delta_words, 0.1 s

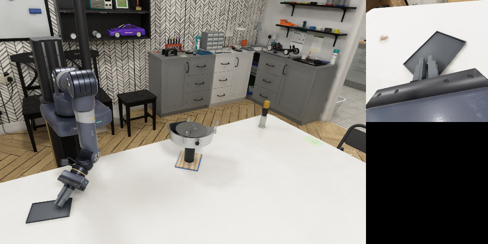R -449 755 709, -34 50 -80, -92 0 39, 8. Base. Camera 776, 2 46 89, 100 -5 0

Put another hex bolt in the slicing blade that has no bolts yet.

R down 2 tipaway 0 open 10 B500500500
